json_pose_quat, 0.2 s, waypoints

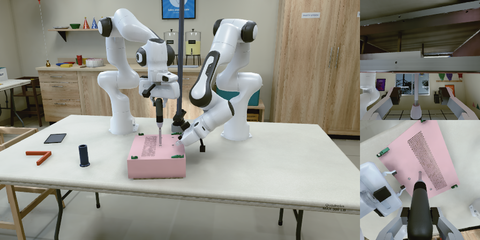R 494 -2 298, 0 0 -100, -34 -94 0, 33. L 501 92 132, 2 -82 -58, 100 2 0, 60. Camera 1748 316 617, -94 -17 -29, -17 99 -1
{"right": {"position": [0.494, -0.002, 0.298], "rotation": [0.002, -0.985, 0.173, 0.000], "gripper": 0.033}, "left": {"position": [0.501, 0.092, 0.132], "rotation": [0.329, 0.620, 0.635, -0.322], "gripper": 0.060}}

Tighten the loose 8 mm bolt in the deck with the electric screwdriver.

{"right": {"position": [0.495, -0.003, 0.297], "rotation": [0.001, -0.985, 0.173, -0.001], "gripper": 0.000}}
